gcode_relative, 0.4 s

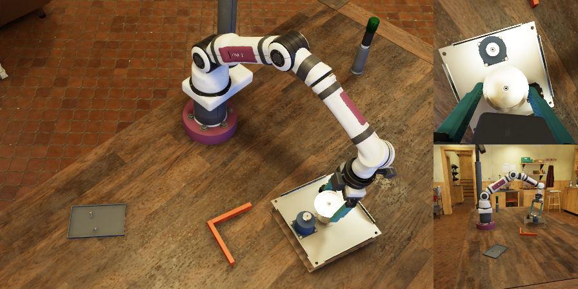R 468 -30 881, -17 -5 -98, -76 64 10, 71. Camera 673 -657 1880, -42 44 -79, 70 71 2

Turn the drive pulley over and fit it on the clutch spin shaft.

G91 G1 X0.3 Y0.2 Z-2.9 A0.0 B0.0 C0.0 S61.6
